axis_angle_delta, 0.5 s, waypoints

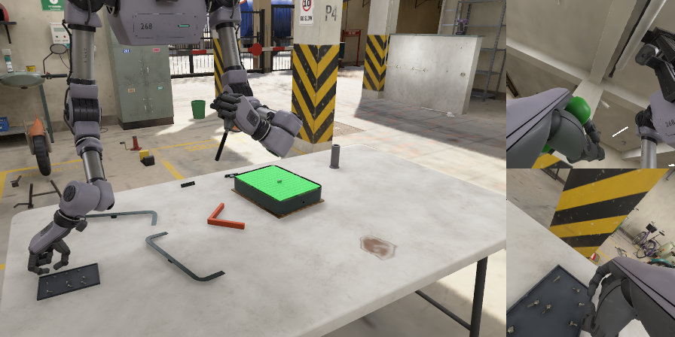R 290 -457 22, 0 0 -100, -8 -100 0, 1, tips 16 35 109, 22 58 109, 5 44 74, -11 40 66, -27 37 60. L 360 19 446, -74 -65 19, -52 37 -77, 4, tips 14 -21 127, 20 -36 117, 5 -44 78, -11 -39 75, -27 -36 72. Base. Camera 1283 -432 641, -79 49 -37, 53 85 -1

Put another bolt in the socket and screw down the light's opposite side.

right position: 0.1 0.0 -0.5; rotation: 0.38 -0.92 0.13 0.2; thumb: 0.0 0.0 0.0; index: 0.0 0.0 0.0; middle: 0.0 0.0 -0.1; ring: 0.0 0.0 0.0; little: 0.0 0.0 0.0
left position: 0.0 0.0 0.0; rotation: 0.34 -0.94 0.02 0.4; gripper: 0.0; thumb: 0.0 -0.6 0.0; index: 0.0 0.1 0.0; middle: 0.0 0.1 -0.3; ring: 0.0 -0.1 -0.9; little: -0.1 -0.1 -1.3
